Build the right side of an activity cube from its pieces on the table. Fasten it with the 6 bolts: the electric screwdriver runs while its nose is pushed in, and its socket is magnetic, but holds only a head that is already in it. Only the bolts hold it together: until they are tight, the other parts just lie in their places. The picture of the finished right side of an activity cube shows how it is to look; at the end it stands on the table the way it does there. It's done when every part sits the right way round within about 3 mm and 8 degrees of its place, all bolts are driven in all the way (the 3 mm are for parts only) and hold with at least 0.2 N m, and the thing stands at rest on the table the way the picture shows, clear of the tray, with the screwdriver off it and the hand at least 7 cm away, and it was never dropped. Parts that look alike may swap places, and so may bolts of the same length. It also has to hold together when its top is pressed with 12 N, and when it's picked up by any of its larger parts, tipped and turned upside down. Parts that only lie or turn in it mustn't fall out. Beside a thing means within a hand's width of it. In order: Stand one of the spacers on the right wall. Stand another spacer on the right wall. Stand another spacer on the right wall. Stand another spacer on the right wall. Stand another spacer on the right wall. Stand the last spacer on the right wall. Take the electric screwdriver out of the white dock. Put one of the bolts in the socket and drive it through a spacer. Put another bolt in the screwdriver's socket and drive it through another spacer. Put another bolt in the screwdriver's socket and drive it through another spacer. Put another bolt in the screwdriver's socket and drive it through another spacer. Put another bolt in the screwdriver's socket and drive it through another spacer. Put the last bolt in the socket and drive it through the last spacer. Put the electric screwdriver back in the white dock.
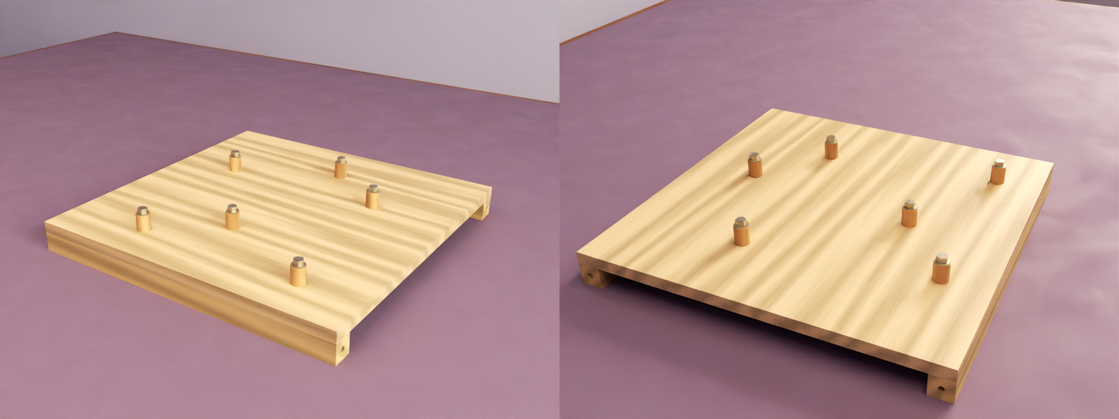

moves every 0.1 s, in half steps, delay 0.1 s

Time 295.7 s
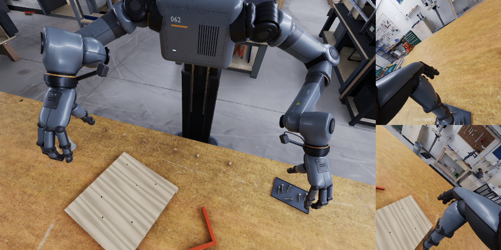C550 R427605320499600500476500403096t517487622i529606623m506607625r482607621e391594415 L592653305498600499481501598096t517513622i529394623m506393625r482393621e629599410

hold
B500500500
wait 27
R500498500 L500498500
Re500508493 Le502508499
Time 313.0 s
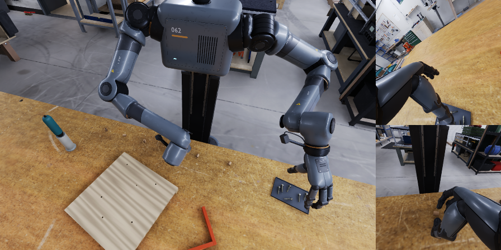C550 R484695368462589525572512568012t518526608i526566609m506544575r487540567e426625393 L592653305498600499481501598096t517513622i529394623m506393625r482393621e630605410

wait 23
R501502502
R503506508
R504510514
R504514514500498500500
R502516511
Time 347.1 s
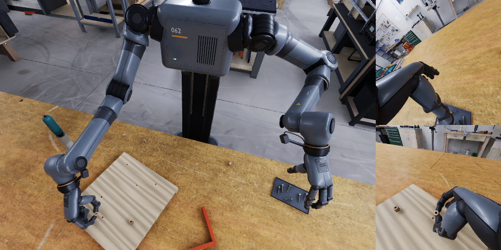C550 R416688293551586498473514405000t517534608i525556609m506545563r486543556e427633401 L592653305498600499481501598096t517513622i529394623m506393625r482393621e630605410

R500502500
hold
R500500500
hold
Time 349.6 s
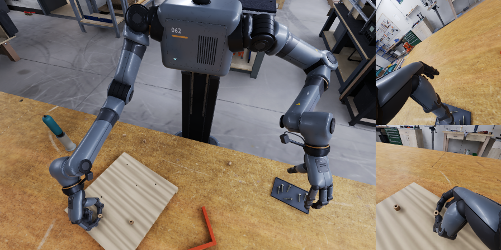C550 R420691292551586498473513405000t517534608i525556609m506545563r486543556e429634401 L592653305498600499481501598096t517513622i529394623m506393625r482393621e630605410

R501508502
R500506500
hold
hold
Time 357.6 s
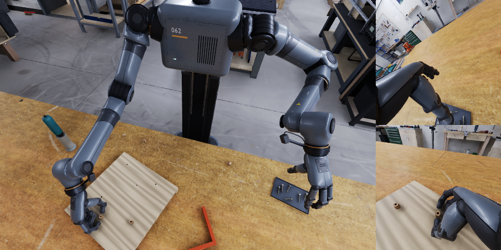C550 R421693292551586498473513405013t517526608i526567609m506544575r487540567e429634401 L592653305498600499481501598096t517513622i529394623m506393625r482393621e630605410

R502460506501496502500
R503464512500484504500
R506472517500472507500
R506480520501466509500
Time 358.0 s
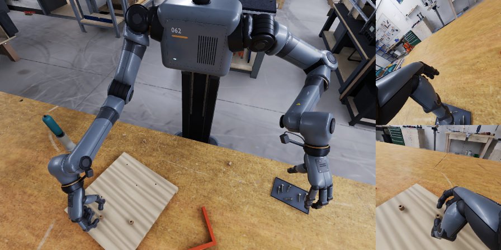C550 R421686294548587502480513403013t517526608i526567609m506544575r487540567e427634403 L592653305498600499481501598096t517513622i529394623m506393625r482393621e630605410

R505486523499464510500
R507490526498464508500
R508492531498464508500
R509492532498464508500
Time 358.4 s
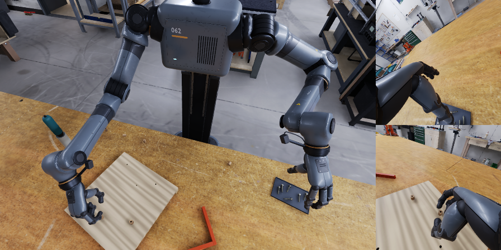C550 R422683300540591513506511401013t517526608i526567609m506544575r487540567e424633404 L592653304498600499481501598096t517513622i529394623m506393625r482393621e630605410

R510494534497464507500
R512496537495464508500
R512496540495464508500
R511496543495464508500
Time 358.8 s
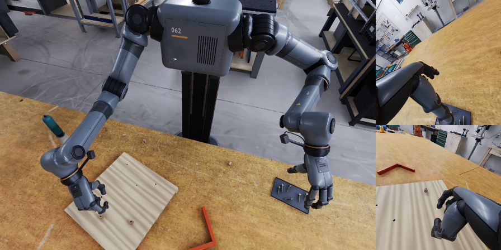C550 R424682308529594519532509406013t517526608i526567609m506544575r487540567e421634407 L592653304498600499481501598096t517513622i529394623m506393625r482393621e630605410

R512498545494464506500
R513498546494464506500
R513500546494464506500
R514500548494464506500
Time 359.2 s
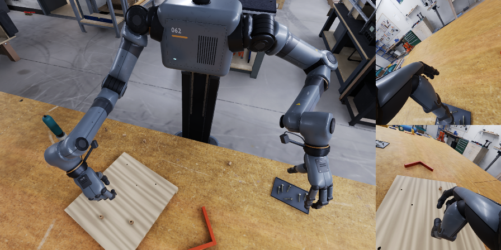C550 R426682318518596521556507417013t517526608i526567609m506544575r487540567e419635414 L592653305498600499481501598096t517513622i529394623m506393625r482393621e630605410

R514502551493466504500i500499500
R515502552493466504500
R516502554492464503500
R518502557492464503500
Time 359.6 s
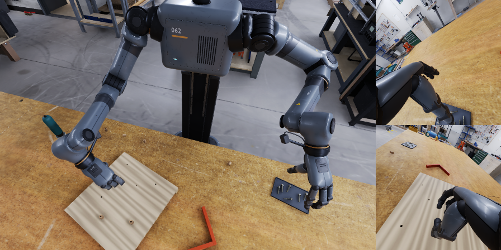C550 R429682329509598519575506434013t517526608i526566609m506544575r487540567e416637422 L592653305498600499481501598096t517513622i529394623m506393625r482393621e630605410

R519504562492464503500
R517506567492464503500
R517508570491464501500
R522510571491464501500
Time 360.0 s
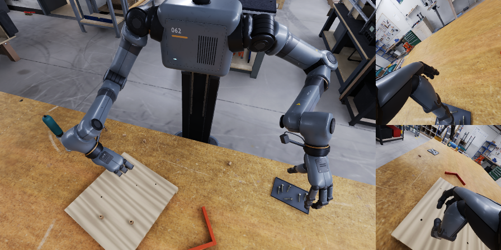C550 R433683343502599513590504457013t517526608i526566609m506544575r487540567e415638433 L592653305498600499481501598096t517513622i529394623m506393625r482393621e630605410

R525512572493464500500
R525512575493464500500
R525512575492464498500
R522518579492466498500
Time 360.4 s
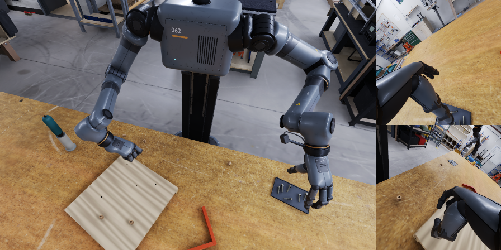C550 R438686359499600506598502483013t517526608i526566609m506544575r487540567e413638445 L592653304498600499481501598096t517513622i529394623m506393625r482393621e630605410

R521522580492466498500
R520524575493466497500
R518526565495472496500e506494546
R510530546496486498500
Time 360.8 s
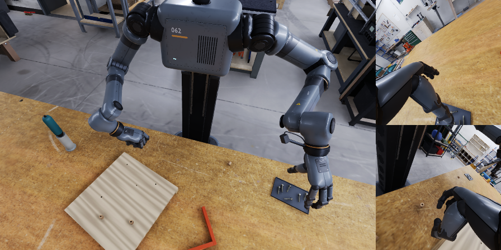C550 R442690375500600499600500508013t517526608i526566609m506544575r487540567e413635458 L592653305498600499481501598096t517513622i529394623m506393625r482393621e630605410

R504528528499496498500
R500516512
hold
R500500500
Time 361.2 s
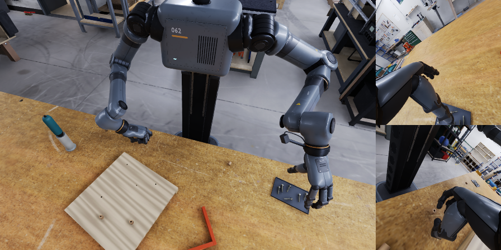C550 R443695380501600498599499512013t517526608i526566609m506544575r487540567e414635461 L592653305498600499481501598096t517513622i529394623m506393625r482393621e630605410

hold
hold
hold
hold
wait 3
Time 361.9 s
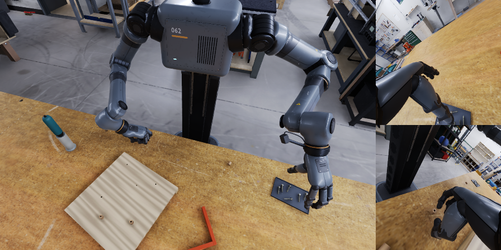C550 R443695380501600498599499512013t517526608i526566609m506544575r487540567e414635461 L592653305498600499481501598096t517513622i529394623m506393625r482393621e630605410

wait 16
R505504504
R513510508
R514514510
R511514510
R506514506
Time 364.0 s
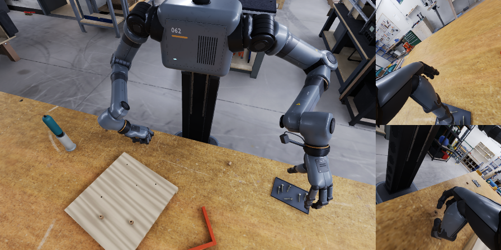C550 R446697382501600498599499512013t517526608i526566609m506544575r487540567e416636462 L592653305498600499481501598096t517513622i529394623m506393625r482393621e630605410

R503514501
R500512500
R500510500
R500508500
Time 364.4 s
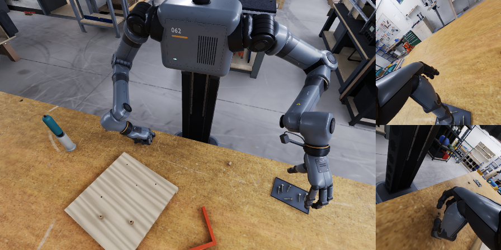C550 R446700382501600498599499512013t517526608i526566609m506544575r487540567e416636462 L592653305498600499481501598096t517513622i529394623m506393625r482393621e630605410

R500504500
R500502500
Rt500502500i500498500
Rt500505500i499495500
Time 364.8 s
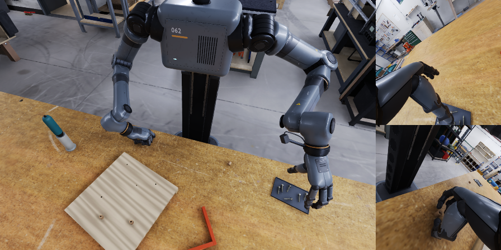C550 R446701382501600498599499512012t517526608i526566609m506544575r487540567e416636462 L592653305498600499481501598096t517513622i529394623m506393625r482393621e630605410

hold
hold
Rt500502500
Rt500498499i500498499
Rt501501498i500496498m500500498r500500498
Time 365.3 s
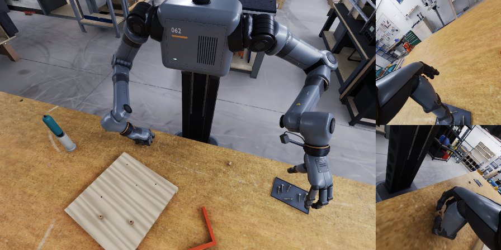C550 R446701382501600498599499512005t517531608i525561609m506544575r487540567e416636462 L592653305498600499481501598096t517513622i529394623m506393625r482393621e630605410

Rt501503498i500494497m500500497r500500497
Rt501504498i500495498m500500497r500500497
Rt500504499i499496499m500500497r500500497
Rt500504499i500496499m500500497r500500497
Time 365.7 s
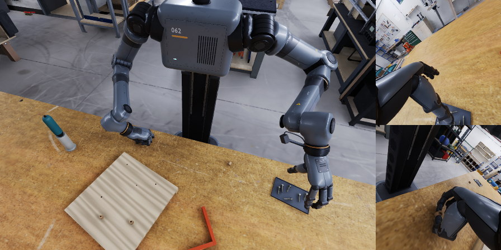C550 R446701382501600498599499512001t518532606i525557607m506544571r487541563e416636462 L592653305498600499481501598096t517513622i529394623m506393625r482393621e630605410

Rm500500497r500500497
Rt501505499i500495498m500500497r500500497
Rm500500497
Rm500500497r500501497
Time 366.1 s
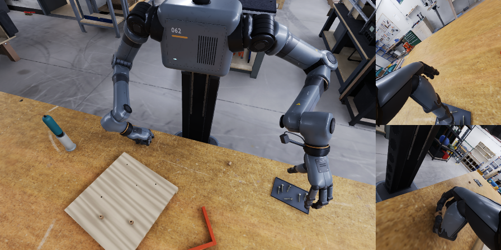C550 R446701382501600498599499512001t517533606i525556608m506544567r487541559e416636462 L592653305498600499481501598096t517513622i529394623m506393625r482393621e630605410

Rm500500497
R500496500
R498484497m500501498r500501499
R494472487501502502500t501505499i499494498
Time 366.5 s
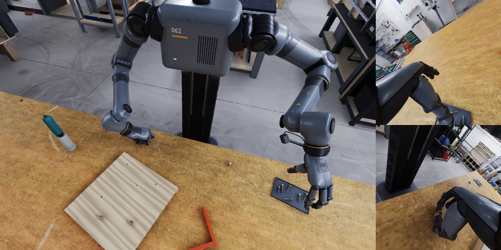C550 R446699382501600498599499512001t517533607i525556608m506544564r487542557e416636462 L592653305498600499481501598096t517513622i529394623m506393625r482393621e630605410

R484466465501512502500r500501499
R474466441502520499500
R470466424501524497500
R469466415500524500500
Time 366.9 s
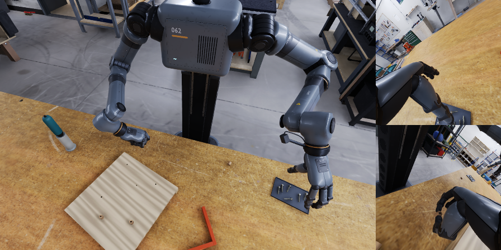C550 R441692371501600499600499499001t517533607i525556609m506545563r486543556e414637454 L592653305498600499481501598096t517513622i529394623m506393625r482393621e630605410

R468470406500522500500t502506498e499510429
R465476401498520501500
R465480406498520501500
R464482411498520501500
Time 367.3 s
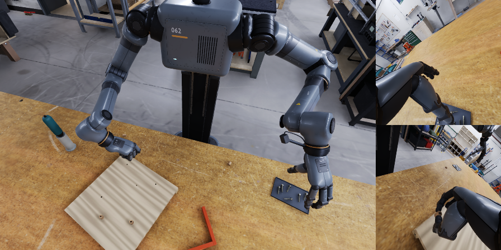C550 R434687350500600499599499483001t517533607i525556609m506545563r486543556e413638438 L592653305498600499481501598096t517513622i529394623m506393625r482393621e630605410

R463484414500520500500
R462486412500520500500
R460488409498520501500
R457490408498522501500
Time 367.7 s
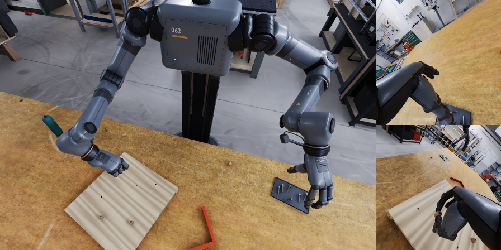C550 R426684331501600499595499469001t517533607i525556609m506545563r486543556e413635422 L592653305498600499481501598096t517513622i529394623m506393625r482393621e630605410

R456494410498524501500
R455500415498524501500
R456510424498524501500i499494496
R460520438497524502500
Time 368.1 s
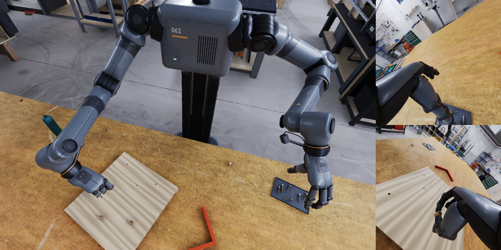C550 R416684312501600500588499452001t517533607i525556609m506545563r486543556e415628405 L592653305498600499481501598096t517513622i529394623m506393625r482393621e630605410

R472528461498516504500
R487528480499508503500
R496518493
R497506499498500501500
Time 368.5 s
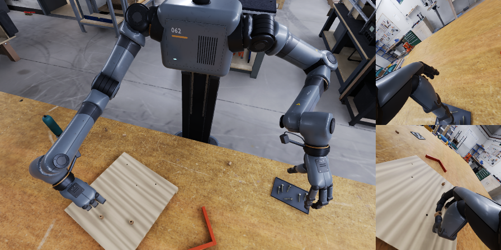C550 R412689306500600499584500445001t517533607i525556609m506545563r486543556e417625399 L592653304498600499481501598096t517513622i529394623m506393625r482393621e630605410

hold
hold
hold
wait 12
R502502503
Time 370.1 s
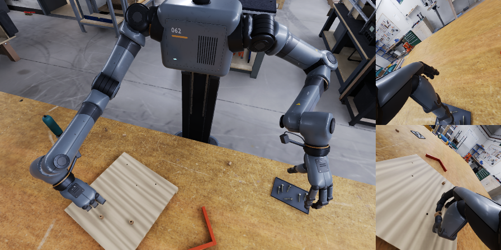C550 R412689306500600499584500446001t517533607i525556609m506545563r486543556e417625399 L592653305498600499481501598096t517513622i529394623m506393625r482393621e630605410

R508504509
R511508514
R510510515
R508514512t502505498
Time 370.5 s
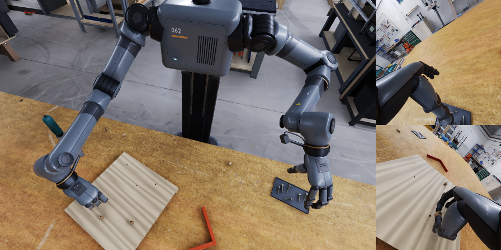C550 R414691309500600499584500446001t517533607i525556609m506545563r486543556e417628402 L592653305498600499481501598096t517513622i529394623m506393625r482393621e630605410

R505512508
R503512505
R501510502
R500508500
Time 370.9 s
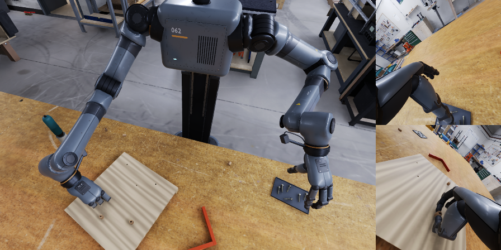C550 R415693310500600499584500446001t518533607i525556609m506545563r486543556e417629403 L592653305498600499481501598096t517513622i529394623m506393625r482393621e630605410

R500506500
R500506500
hold
Rt501503499i500497498
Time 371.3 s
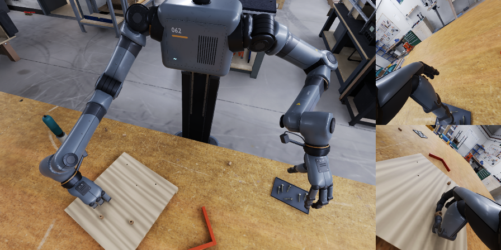C550 R415694310500600499584500446001t518532607i525555608m506545563r486543556e417628403 L592653305498600499481501598096t517513622i529394623m506393625r482393621e630605410

Rt500501500i500500501
Rt500499500i500501500
Rt500498500i500502500
Ri500502500
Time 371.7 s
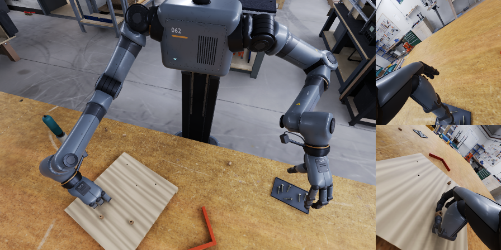C550 R415694310500600499584500446003t517531607i525556608m506545563r486543556e417629403 L592653305498600499481501598096t517513622i529394623m506393625r482393621e630605410

Rt500499500i500504500m500499502r500499502
Rt500496500i501507500m500499505r500499505
Rt500495501i501508501m500498507r500499505
Ri501506501m500499507r500499505
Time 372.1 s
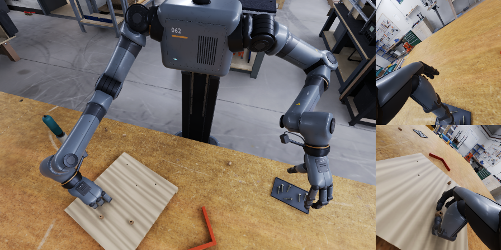C550 R415694310500600499584500446010t517527607i525564608m506543568r487542560e417629403 L592653305498600499481501598096t517513622i529394623m506393625r482393621e630605410

Rt500498500m500500506r500499505
Rm500501504r500499505
Ri500501500
hold
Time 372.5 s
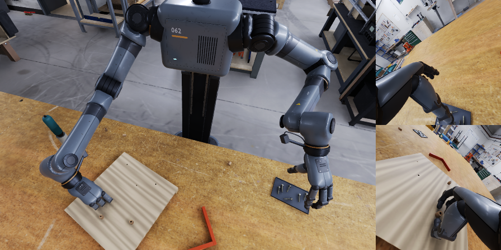C550 R415694310500600499584500446013t517525607i526567609m506544574r487540567e417629403 L592653305498600499481501598096t517513622i529394623m506393625r482393621e630605410

Rm500500501
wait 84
R500498500
R501482502
R500464504500502500500
R499460513503510498500
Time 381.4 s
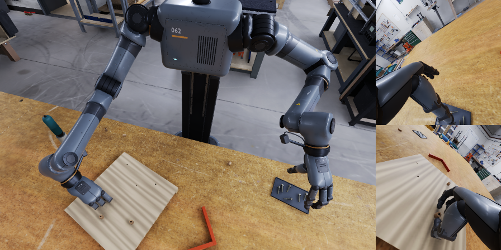C550 R415690310500600499584500445013t517525607i526567609m506544575r487540567e416629404 L592653304498600499481501598096t517513622i529394623m506393625r482393621e630605410

R495464522508520497500
R497474528509528496500
R500484533510530493500
R500492540512532492500
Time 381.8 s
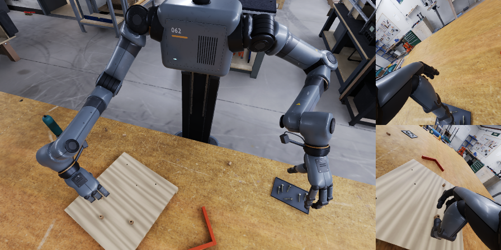C550 R415684316503600505572501431013t517525607i526567609m506544575r487540567e415633413 L592653305498600499481501598096t517513622i529394623m506393625r482393621e630605410

R501494549512532492500
R503494556510532493500
R505496559509532492500
R503498563511532491500e517524567
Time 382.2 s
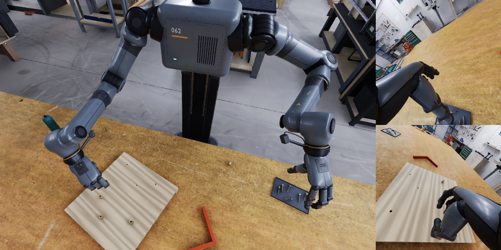C550 R415683328511599511553504415013t517525607i526567609m506544575r487540567e415638427 L592653305498600499481501598096t517513622i529394623m506393625r482393621e630605410

R502500565511532491500
R500502569508532490500t500501500i500499500
R500504574507532488500
R499504579507532488500
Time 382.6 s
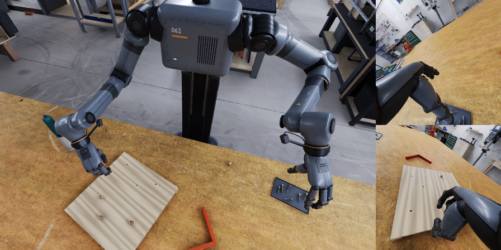C550 R416683343521597513531506405013t517526607i526567609m506544575r487540567e420642444 L592653304498600499481501598096t517513622i529394623m506393625r482393621e630605410

R499502584507530488500
R500506588507530488500
R501510590507530488500
R503514593505530490500e558494586
